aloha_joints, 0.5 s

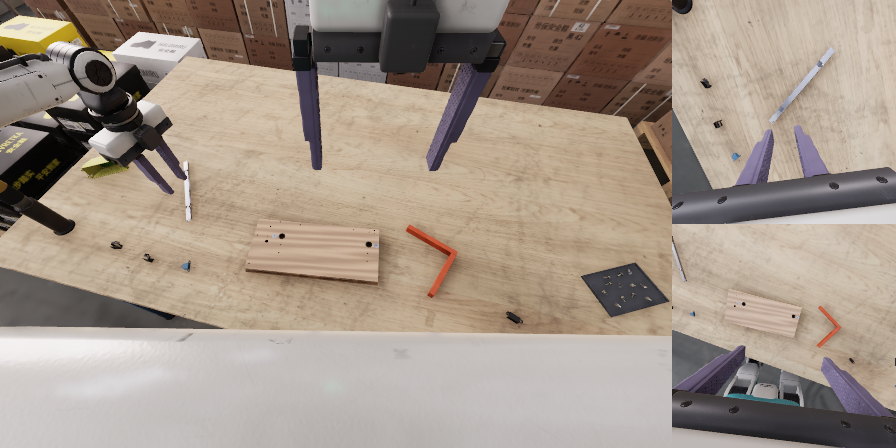R joints 98 18 -68 103 -77 112 -91, 370 -43 371, 0 0 -100, 0 -100 0, 128. L joints 81 52 -92 72 87 -80 -92, 538 387 121, 0 0 -100, 93 -38 0, 35. Torso joints 404. Base. Camera 138 1 597, 52 1 -86, 1 -100 0
[1.411, 0.904, -1.602, 1.258, 1.526, -1.390, -1.598, 0.27, 1.702, 0.317, -1.189, 1.805, -1.336, 1.947, -1.586, 1.00, 0.404, 0.000, 0.000, 0.000]

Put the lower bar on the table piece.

[1.328, 0.781, -1.619, 0.956, 1.559, -1.292, -2.464, 0.27, 1.704, 0.317, -1.188, 1.803, -1.334, 1.949, -1.587, 1.00, 0.403, 0.000, 0.000, 0.000]
